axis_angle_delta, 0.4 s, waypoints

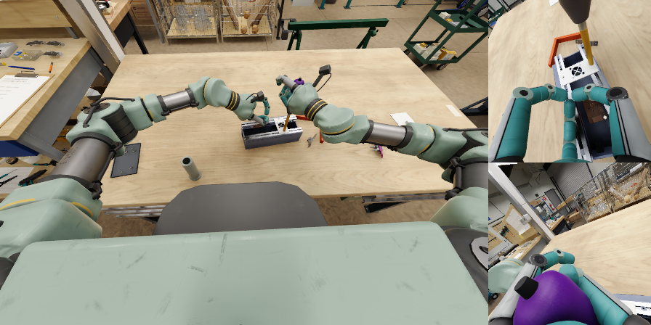R 575 -140 236, 86 50 -5, 18 -40 -90, 9, tips 0 0 136, -14 -8 56, 18 -12 84. L 555 -115 103, 11 -80 -59, -98 -19 7, 8, tips 0 12 133, 10 -6 132, -10 -6 132. Base. Camera 92 -4 571, 49 -2 -87, -5 -100 0

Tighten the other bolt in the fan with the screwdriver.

right position: 0.0 0.1 -0.4; rotation: 0.85 -0.52 0.01 0.4; gripper: 0.0; thumb: -0.1 0.2 -0.1; index: 2.7 2.0 -3.7; middle: -3.9 1.3 -6.2
left position: 0.0 0.0 0.0; gripper: 0.7; index: 0.0 0.0 0.0; middle: 0.1 0.0 0.0
base: 0.0 0.0 0.0
